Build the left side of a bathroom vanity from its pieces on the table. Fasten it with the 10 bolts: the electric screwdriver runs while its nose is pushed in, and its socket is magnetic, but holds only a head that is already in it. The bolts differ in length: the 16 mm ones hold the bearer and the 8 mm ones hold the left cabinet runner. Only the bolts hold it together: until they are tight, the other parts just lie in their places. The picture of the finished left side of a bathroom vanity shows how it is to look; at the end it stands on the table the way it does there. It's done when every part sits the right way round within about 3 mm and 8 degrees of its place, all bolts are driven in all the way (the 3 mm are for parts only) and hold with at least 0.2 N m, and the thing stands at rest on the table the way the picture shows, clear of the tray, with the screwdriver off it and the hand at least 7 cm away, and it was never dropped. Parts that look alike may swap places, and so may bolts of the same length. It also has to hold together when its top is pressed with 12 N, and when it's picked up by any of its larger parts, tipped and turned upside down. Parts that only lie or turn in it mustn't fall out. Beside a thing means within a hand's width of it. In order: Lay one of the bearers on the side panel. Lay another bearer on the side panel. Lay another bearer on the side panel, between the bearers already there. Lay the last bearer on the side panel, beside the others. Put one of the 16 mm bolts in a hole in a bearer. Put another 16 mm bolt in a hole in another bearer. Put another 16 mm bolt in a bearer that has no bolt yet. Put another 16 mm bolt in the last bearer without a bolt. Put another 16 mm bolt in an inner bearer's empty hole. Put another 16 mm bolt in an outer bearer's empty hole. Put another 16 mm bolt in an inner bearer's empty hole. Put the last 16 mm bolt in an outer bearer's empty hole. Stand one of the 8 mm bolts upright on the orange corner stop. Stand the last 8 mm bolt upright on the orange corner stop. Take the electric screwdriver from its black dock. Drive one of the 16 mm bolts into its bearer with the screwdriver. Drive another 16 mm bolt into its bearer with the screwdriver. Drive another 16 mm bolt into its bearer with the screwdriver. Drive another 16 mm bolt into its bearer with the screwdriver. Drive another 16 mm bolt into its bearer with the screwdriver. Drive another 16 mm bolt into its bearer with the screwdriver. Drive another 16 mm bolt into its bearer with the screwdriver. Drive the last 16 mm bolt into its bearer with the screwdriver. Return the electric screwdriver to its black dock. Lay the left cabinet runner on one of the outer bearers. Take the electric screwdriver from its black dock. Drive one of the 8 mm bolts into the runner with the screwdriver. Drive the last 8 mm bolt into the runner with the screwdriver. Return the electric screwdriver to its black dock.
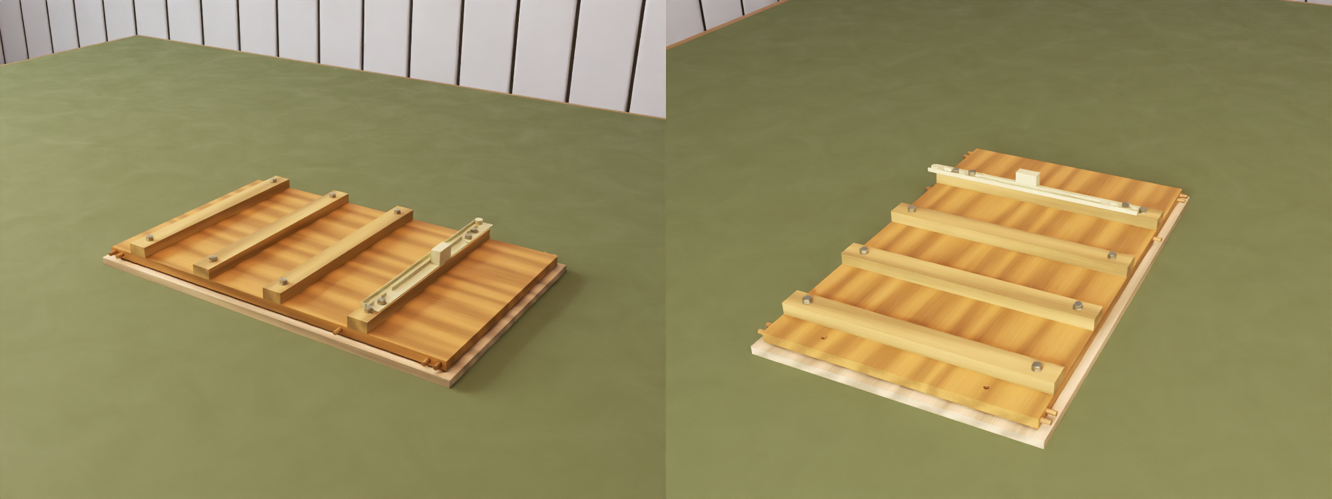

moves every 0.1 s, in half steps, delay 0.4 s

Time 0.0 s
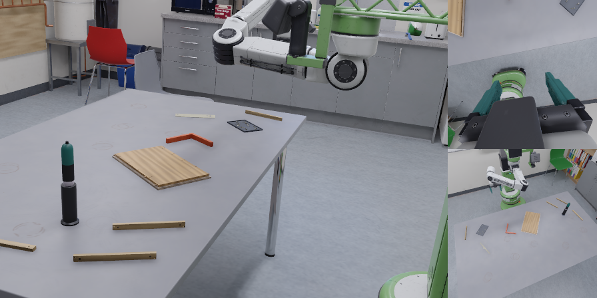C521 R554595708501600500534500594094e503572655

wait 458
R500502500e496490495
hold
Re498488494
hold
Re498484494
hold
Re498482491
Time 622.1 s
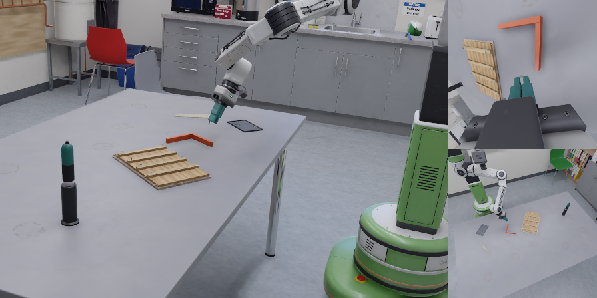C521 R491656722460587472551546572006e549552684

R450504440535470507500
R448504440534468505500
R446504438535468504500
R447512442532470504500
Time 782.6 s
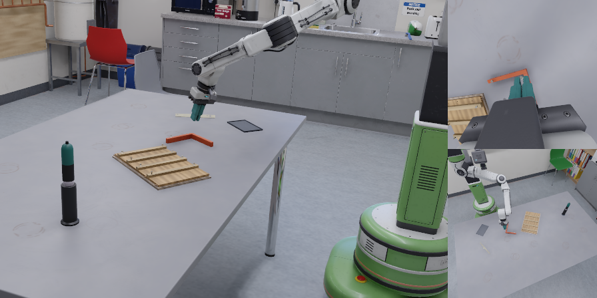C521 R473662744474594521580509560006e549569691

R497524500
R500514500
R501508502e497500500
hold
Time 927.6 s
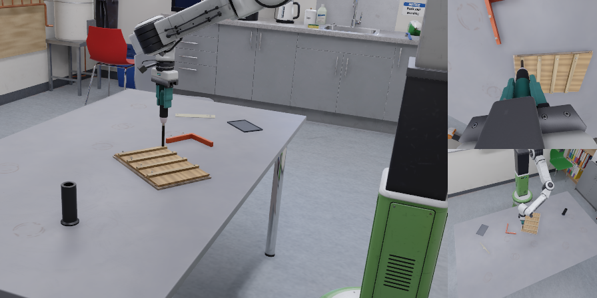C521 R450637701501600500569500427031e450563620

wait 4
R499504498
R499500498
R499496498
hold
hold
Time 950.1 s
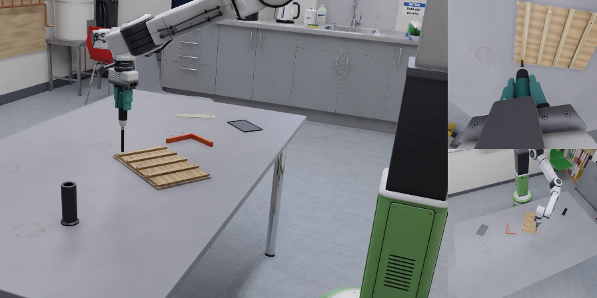C521 R417634677499600500580501440031e443560600

R500508500
hold
hold
R500508497
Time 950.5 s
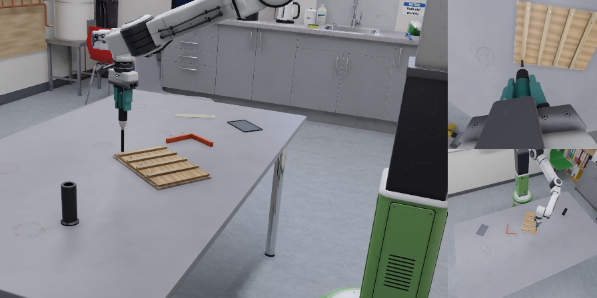C521 R417635677499600501580501440031e444561600

hold
hold
hold
hold
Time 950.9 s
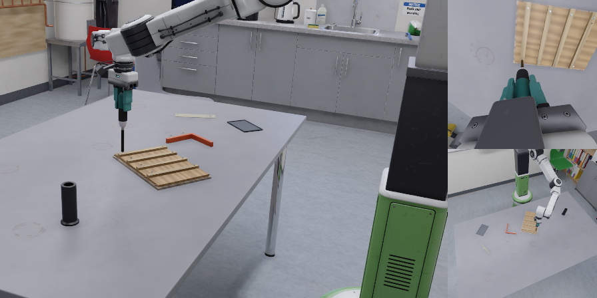C521 R417635677500600501580501440031e444561600

R500508500
hold
hold
hold
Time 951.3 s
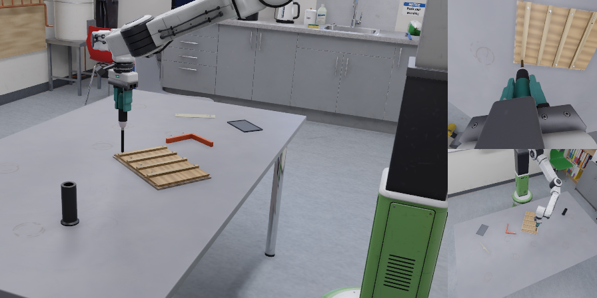C521 R417635677499600501580501440031e444561600

hold
hold
hold
hold
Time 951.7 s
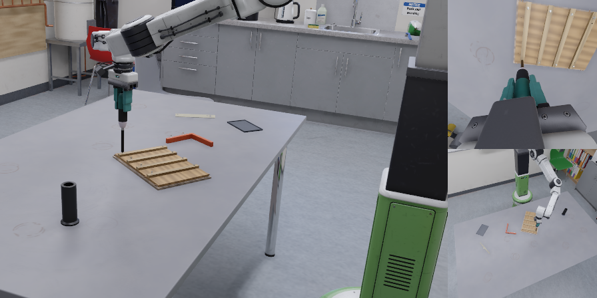C521 R417635677500600501580501440031e444561600

hold
hold
hold
R500506500
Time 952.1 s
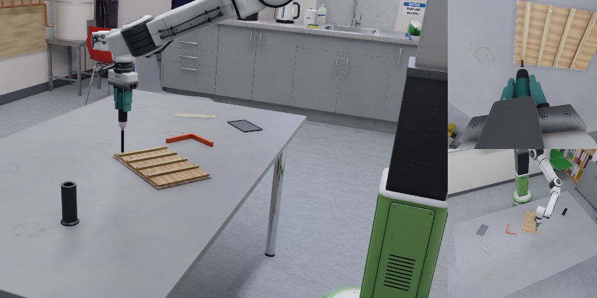C521 R417635677500600501580501440031e444561600

hold
hold
R500506500
hold
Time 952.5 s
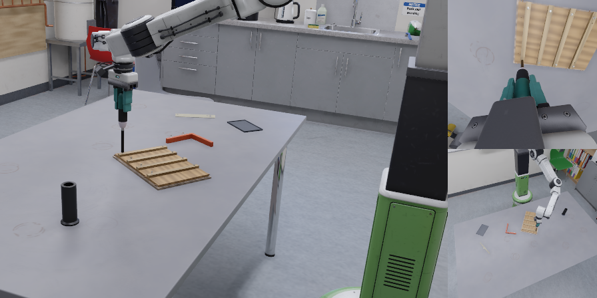C521 R417636677500600500580501440031e444561600

R500508500
hold
hold
hold
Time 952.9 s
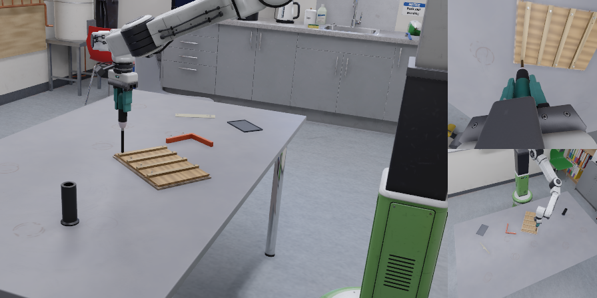C521 R417636677500600500580500440031e444561601

R502506499
hold
R500506500
hold
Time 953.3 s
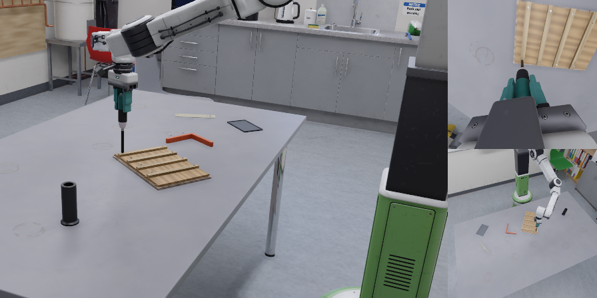C521 R417636677500600500580500440031e444561601

R500508500
hold
R500508500
hold
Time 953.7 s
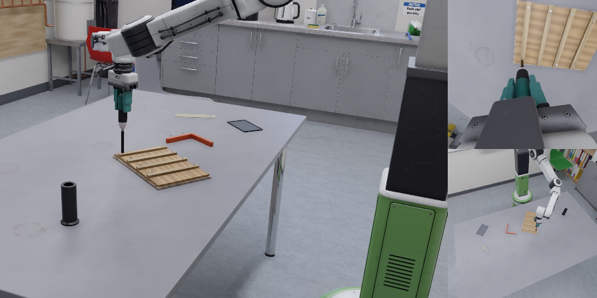C521 R417636677500600500580500440031e444561601

R501508502
hold
hold
hold
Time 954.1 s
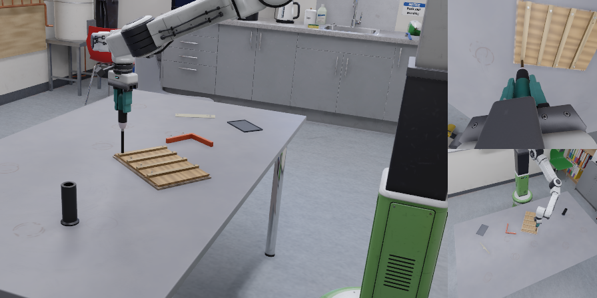C521 R417636677500600500580500440031e444561601

hold
R502508499
hold
hold
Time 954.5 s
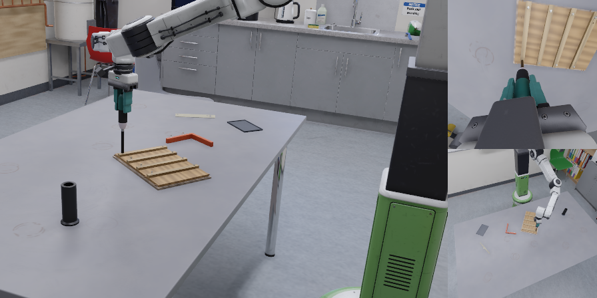C521 R417636677500600500580500440031e444561601

hold
hold
hold
hold
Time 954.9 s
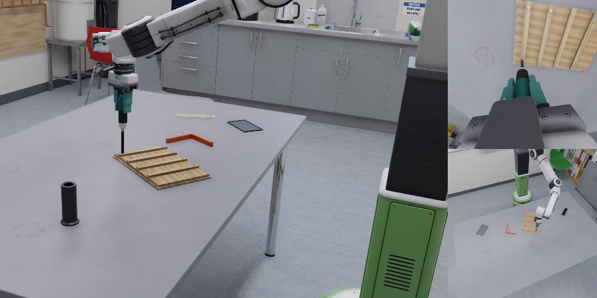C521 R417637677499600500580501440031e444562601

hold
R500502500
R499496498
R499496498e494492500
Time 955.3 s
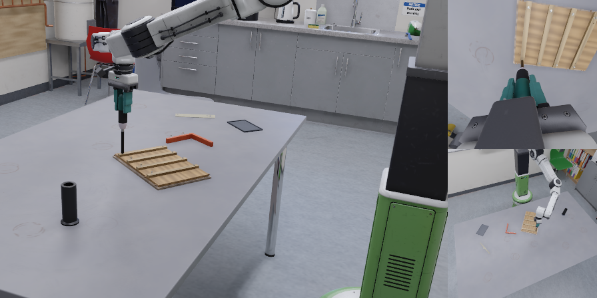C521 R417637677499600500580501440031e444562601

hold
R500500500
hold
hold
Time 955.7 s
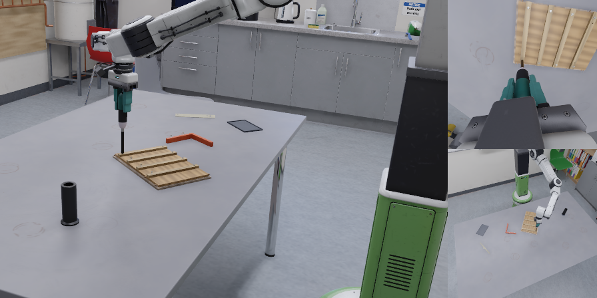C521 R417636677500600501580500440031e444561600

hold
hold
hold
hold
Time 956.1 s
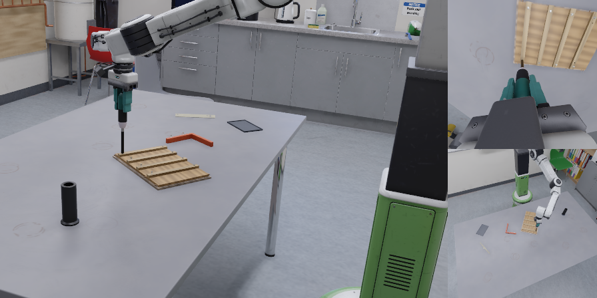C521 R417636677500600501580500440031e443560600

hold
hold
hold
hold
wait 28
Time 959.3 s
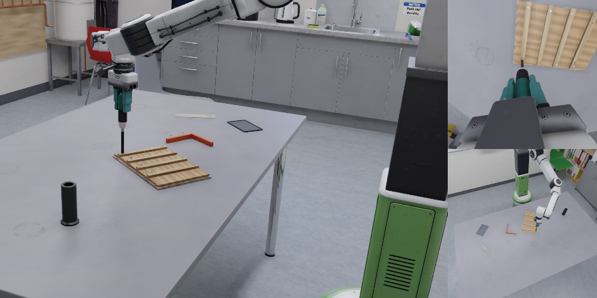C521 R417636677500600501580500440031e443560600

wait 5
R506498495504500505500
R514498485511500509500
R516498478515500511500
R516500478515500511500
R514500480514500509500
R514502480514500509500
R514502477514500509500
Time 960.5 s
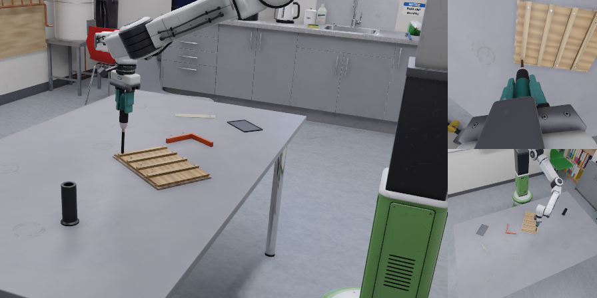C521 R419636675494600507580509441031e444563592

R516504478515500511500
R516504478514500509500
R516504478514500509500
R517504480514500509500
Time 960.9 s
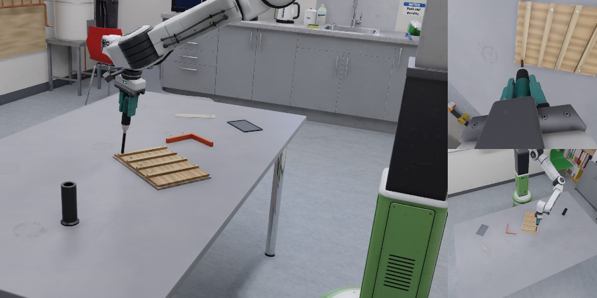C521 R422637670486597518579522442031e446567579

R517502483512500508500
R512500490508500506500
R506500495504500502500
R502494499
